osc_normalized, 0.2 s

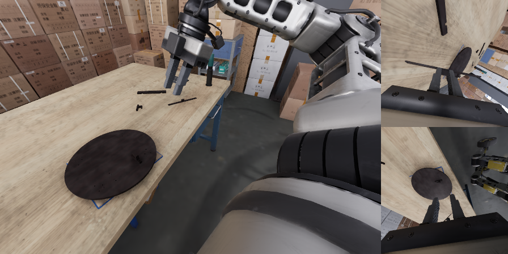R 383 -289 294, 17 35 -92, -98 3 -17, 27. L 496 246 114, 27 -71 -65, 34 -56 75, 17. Base. Head -46 40. Camera 99 -61 462, 53 -55 -64, -72 -70 0

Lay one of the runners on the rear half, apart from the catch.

[0.000, 0.000, 0.000, 0.000, 0.000, 0.000, 0.51, 0.036, -0.188, -0.005, -0.065, 0.183, 0.112, 0.83, 0.000, 0.000, 0.000, 0.000, 0.000]
